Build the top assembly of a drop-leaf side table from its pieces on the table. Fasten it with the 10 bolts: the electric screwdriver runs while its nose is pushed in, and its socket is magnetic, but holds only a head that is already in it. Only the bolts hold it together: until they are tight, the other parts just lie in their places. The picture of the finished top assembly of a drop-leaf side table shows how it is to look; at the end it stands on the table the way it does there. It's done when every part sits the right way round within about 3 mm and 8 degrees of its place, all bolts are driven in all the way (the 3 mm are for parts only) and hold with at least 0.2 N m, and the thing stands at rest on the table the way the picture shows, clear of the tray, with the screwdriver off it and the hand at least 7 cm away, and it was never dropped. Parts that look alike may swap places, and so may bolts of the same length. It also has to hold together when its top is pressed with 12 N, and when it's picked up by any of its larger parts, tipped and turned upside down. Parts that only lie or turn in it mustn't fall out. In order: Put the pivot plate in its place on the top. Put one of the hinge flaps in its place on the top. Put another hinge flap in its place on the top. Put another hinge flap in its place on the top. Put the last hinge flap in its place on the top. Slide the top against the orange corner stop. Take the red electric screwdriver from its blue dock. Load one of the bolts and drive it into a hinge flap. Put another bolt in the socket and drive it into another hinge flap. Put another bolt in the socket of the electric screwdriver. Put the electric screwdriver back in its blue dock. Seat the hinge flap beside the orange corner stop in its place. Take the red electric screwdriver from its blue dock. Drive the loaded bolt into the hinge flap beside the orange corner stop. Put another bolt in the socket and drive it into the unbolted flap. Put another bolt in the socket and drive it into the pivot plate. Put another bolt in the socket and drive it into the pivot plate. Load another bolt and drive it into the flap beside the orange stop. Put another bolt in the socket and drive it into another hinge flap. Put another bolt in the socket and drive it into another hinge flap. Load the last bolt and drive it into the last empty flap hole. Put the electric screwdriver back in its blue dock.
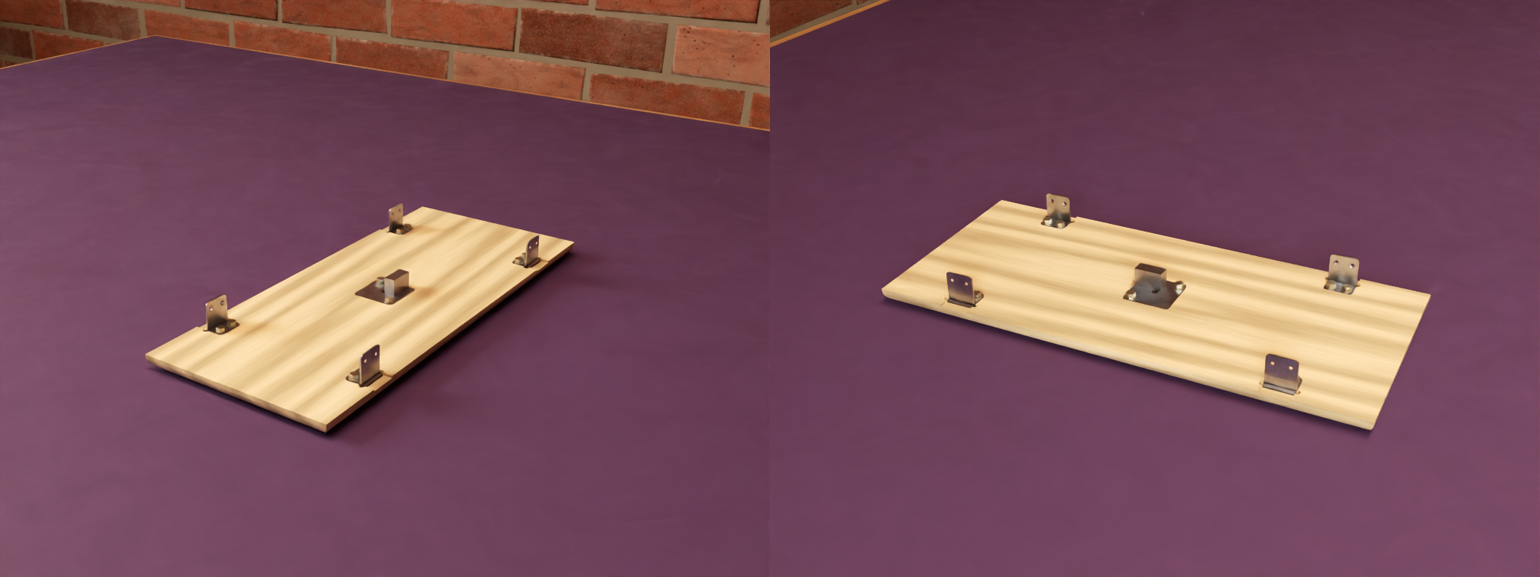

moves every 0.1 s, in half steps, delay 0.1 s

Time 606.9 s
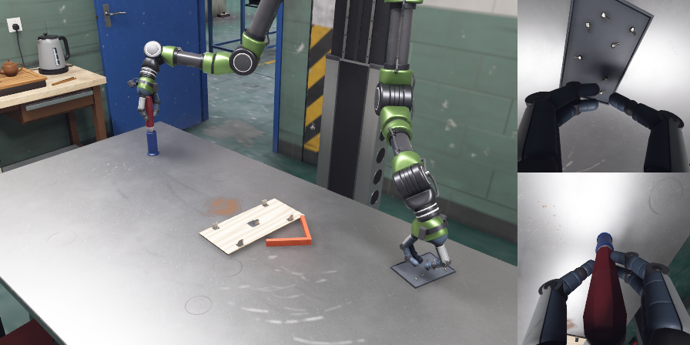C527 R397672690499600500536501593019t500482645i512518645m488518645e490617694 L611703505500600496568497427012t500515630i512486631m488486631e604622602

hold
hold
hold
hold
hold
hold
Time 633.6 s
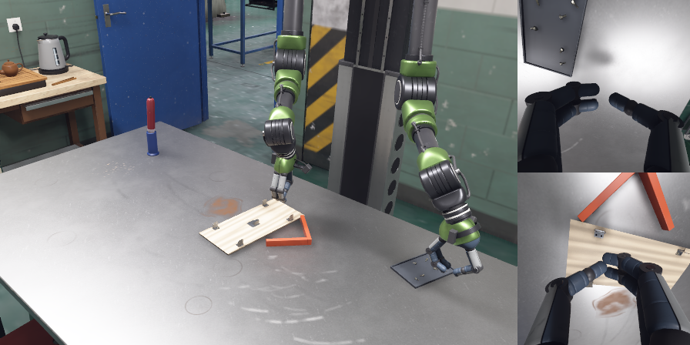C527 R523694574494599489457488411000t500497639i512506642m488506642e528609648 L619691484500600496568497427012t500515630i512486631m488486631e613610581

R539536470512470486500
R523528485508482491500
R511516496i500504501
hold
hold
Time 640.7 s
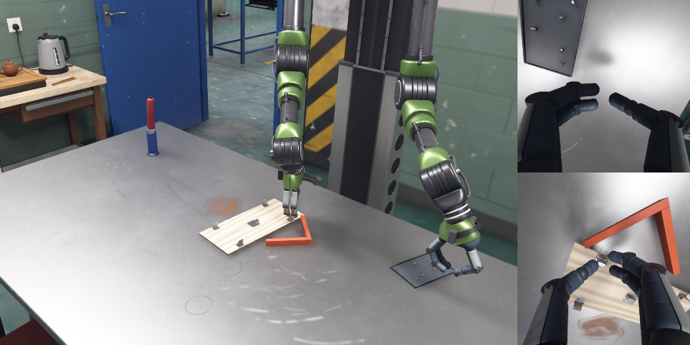C527 R529700568503600497473498404014t500484645i512515646m488515646e528602628 L619691484500600496568497427012t500515630i512486631m488486631e613610582

R466488518500526500500
R442486532500544500500
R421486543500560500500
R403488552499574502500
R392490555499584502500
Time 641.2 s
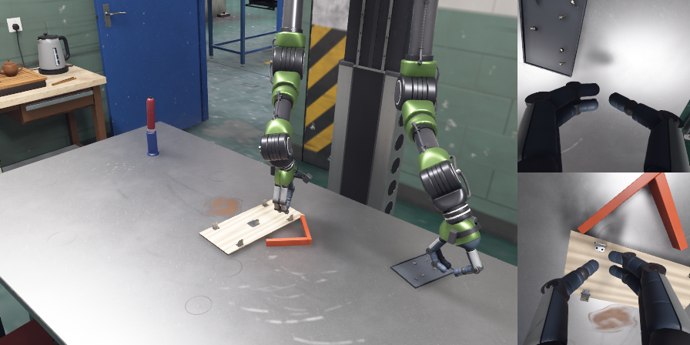C527 R522698572503600496454498411014t500484645i512515646m488515646e525605635 L619691484499600496568497427012t500515630i512486631m488486631e613610582

R387494556500588500500
R385496555500590500500
R386500553500588500500
R391500551499584502500
R400500546499574502500
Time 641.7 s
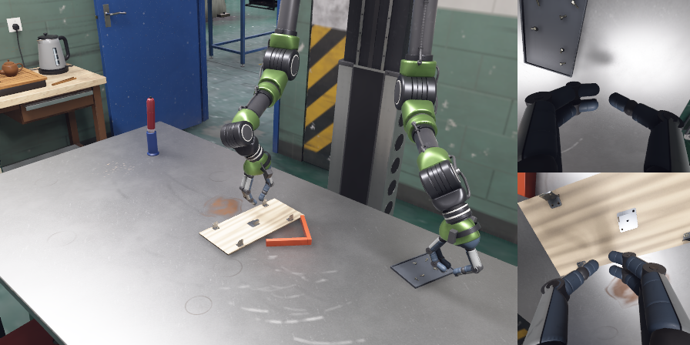C527 R500697582500600495412498452014t500484645i512515646m488515646e520608647 L619691484500600496568497427012t500515630i512486631m488486631e613610581

R417496539500562500500
R444496526500542500500
hold
R489498507
hold
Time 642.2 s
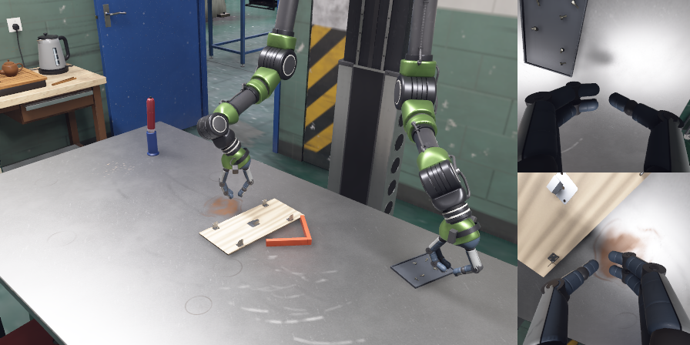C527 R485697589499600495401498490014t500484645i512515646m488515646e518609652 L619690484500600496568497427012t500515630i512486631m488486631e613610581

hold
hold
R500500503
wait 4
R502494501 L500492503
R502480501e500482500 L500480503e500482497
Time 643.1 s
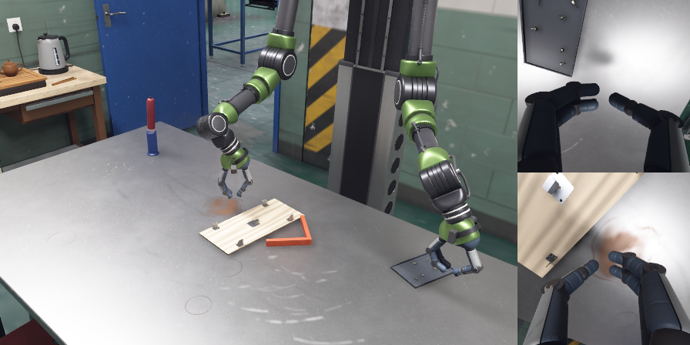C527 R485697589498600496400498491014t500484645i512515646m488515646e518609652 L619691484500600496568497427012t500515630i512486631m488486631e613610581

R502466501e498466499 L500466503e500466497
R500458503e498456499 L502458501e500456497
R500466503 L502466501
hold
hold
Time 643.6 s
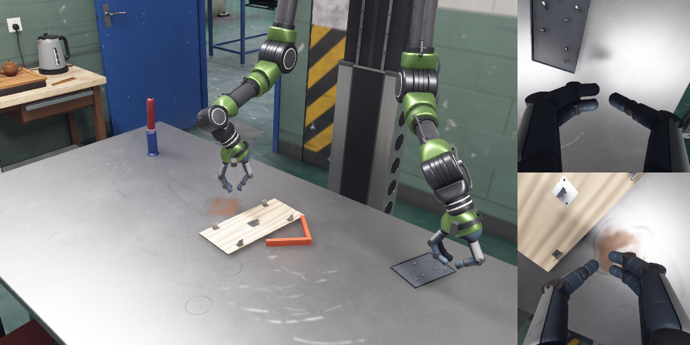C527 R485691589498600495400498491014t500484645i512515646m488515646e518604652 L619685484500600496568497427012t500515630i512486631m488486631e613605582

hold
hold
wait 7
Lt500503503i500497503m500497503
Lt500517513i500483512m500483512
Lt500539518i500461518m500461518
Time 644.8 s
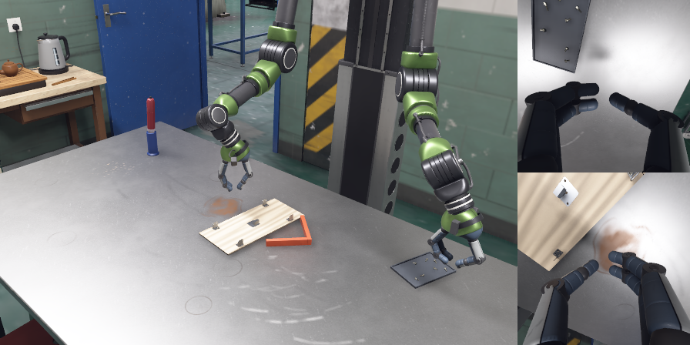C527 R485690589498600496400498491014t500484645i512515646m488515646e518603652 L619684484500600496568497427015t500517631i512484633m488485632e613605582

Lt500551512i500448512m500448512
Lt500540504i500461504m500461504
hold
Lt500511498i500489498m500489498
hold
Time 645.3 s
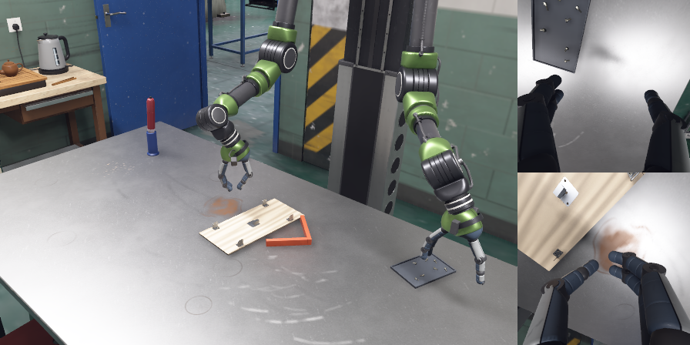C527 R485690589498600496400498491014t500484645i512515646m488515646e518603652 L619684484500600496568497427122t500571646i512432648m488432648e613605582

hold
hold
hold
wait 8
L491500511500498500500t500495500i500505500m500505500
L475502526502492501500
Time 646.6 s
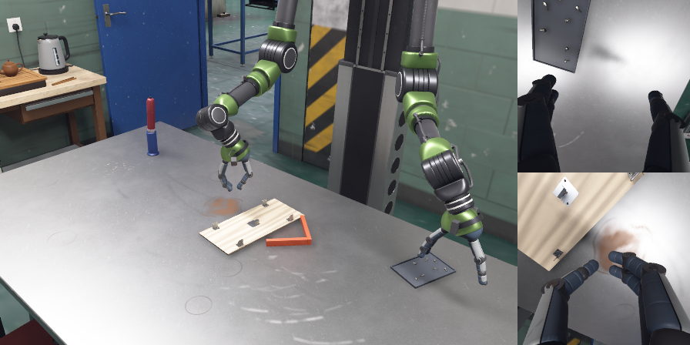C527 R485690589498600496400498491014t500484645i512515646m488515646e518603652 L619684484500600496568497427126t500575645i512426647m488426647e613605582

L453506546503486500500t500491500i500507500m500504500
L433510564504478501500t500494502i500503501m500504501
L418514577504474501500t500488503i500509502m500510502
L409514588506472502500t500480503i500515503m500518503
L405514593506470502500i500514502
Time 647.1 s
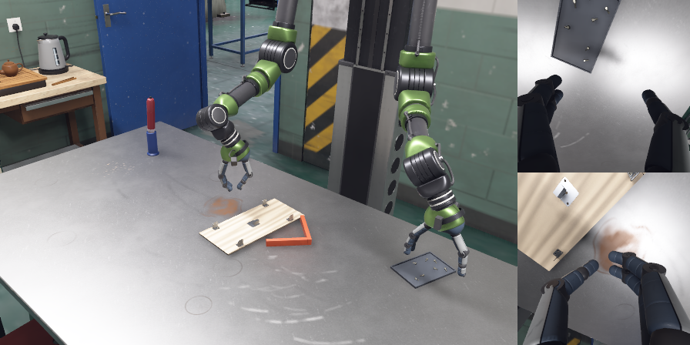C527 R485690589498600496400498491014t500484645i512515646m488515646e518603652 L610686493500600498575499434113t500565647i512434648m488434648e612605587

L402514593506470502500t500483500i500514501m500514501
L402512590506468502500t500491499i500508500m500508500
L401514589507468504500t500488498i500511499m500511499
L399516590507468504500t500493497i500508498m500508498
L398518592509470502500t500485495i500515496m500515496
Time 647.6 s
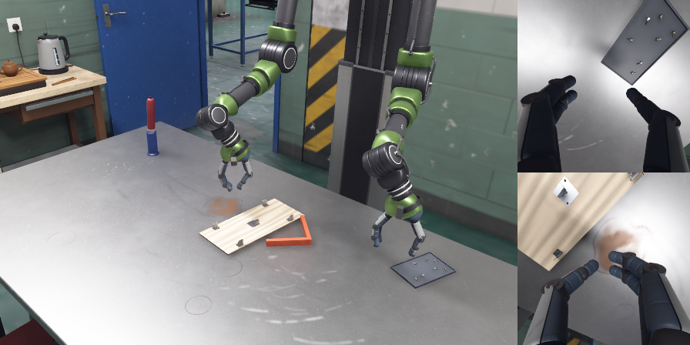C527 R485690589498600496400498491014t500484645i512515646m488515646e518603652 L591689511499600501587501451070t500541648i512453650m488454649e612605592

L397518593509470502500t500484495i500518496m500517496
L397518593509470502500t500504500i500502499m500502499
L398518595507468504500t500504501i500499500m500499500
L400516593507468504500t500506502i500499501m500498501
L400514593509468505500t500496500i500505500m500504500
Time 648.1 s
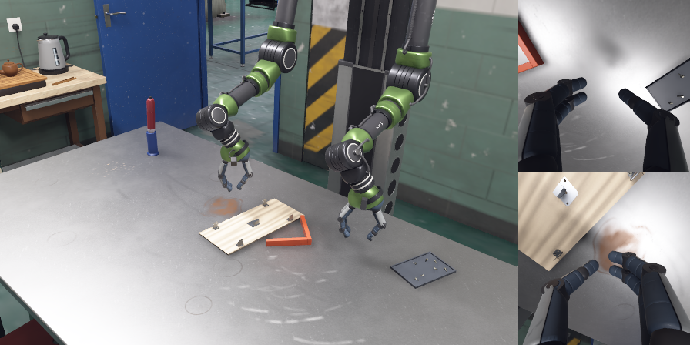C527 R485690589498600496400498491014t500484645i512515646m488515646e518603652 L570692529497600505596504471049t500533645i512466646m488467646e610605591

L400514593510468503500i500505500
L398512595510468503500t500490500i500511500m500511500
L400510593507468504500t500496499i500504499m500503499
L400510593507470504500t500490497i500508498m500508498
L401512592507470504500t500483494i500513496m500513496
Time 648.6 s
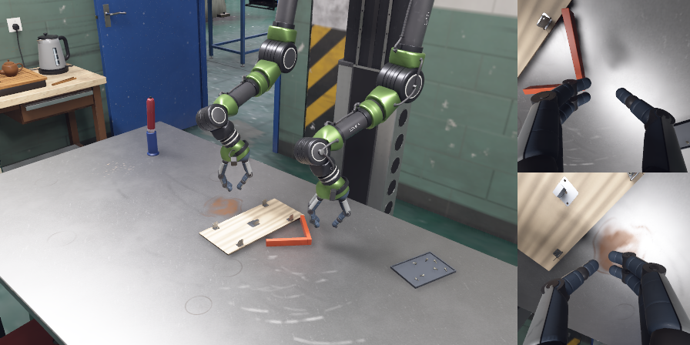C527 R485690589498600496400498491014t500484645i512515646m488515646e518603652 L550695547494600508600506493033t500525645i512475646m488475646e602604587

L406516586509472505500t500484495m500513497
L420520576509474502500t500485495i500513497m500513497
L438522560507480504500t500489496i500511497m500511497
L458522543506486502500t500491497i500509498m500509498
L475518526t500493499i500507499m500507499e467484493
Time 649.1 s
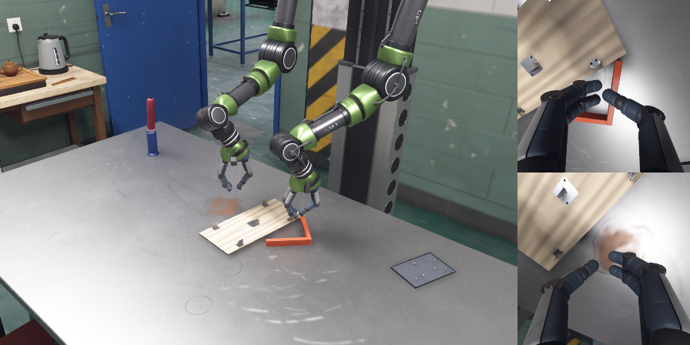C527 R485690589498600495400498491014t500484645i512515646m488515646e518603652 L533699563492599510599507511000t500505638i512491642m488490642e591602585

Lt500496500
L498504506502498501500t500513507i500491505m500491505
Lt500514507
Lt500513506
hold
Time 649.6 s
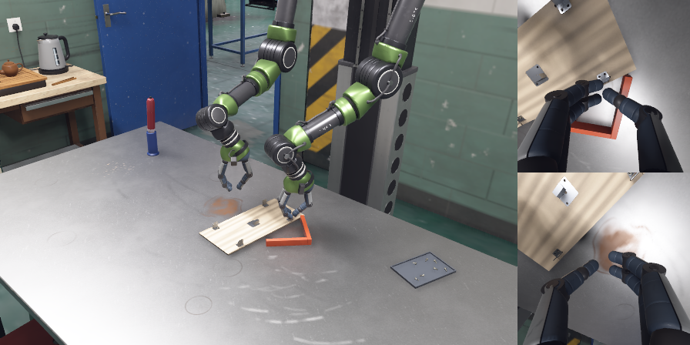C527 R485690589498600495400498491014t500484645i512515646m488515646e518603652 L529701566491599511599508515005t500510643i512488645m488488645e587600584

hold
hold
hold
hold
hold
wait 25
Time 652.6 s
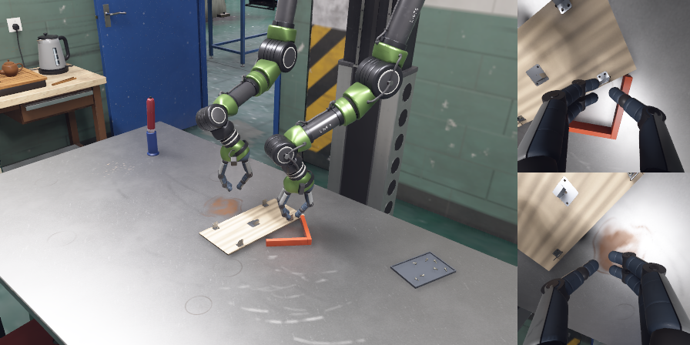C527 R485690589498600495400498491014t500484645i512515646m488515646e518603652 L529701566490599511599508515014t500516646i512485647m488485646e587600584

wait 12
L502500501502500501500
L500504503506500502500
L500508506510500506500
L500510506515500507500
L502512504515500507500
L502514504
